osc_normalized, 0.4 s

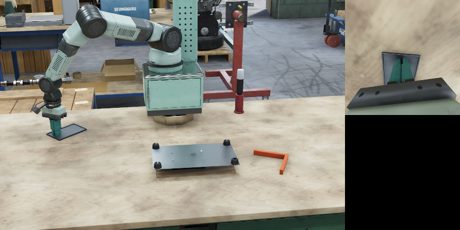R 129 -518 16, 1 0 -100, -54 -84 0, 6. Camera 2013 -197 838, -92 9 -38, 10 99 -2

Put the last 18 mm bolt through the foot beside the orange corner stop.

[0.000, 0.000, 0.088, 0.000, 0.000, 0.000, 0.94]
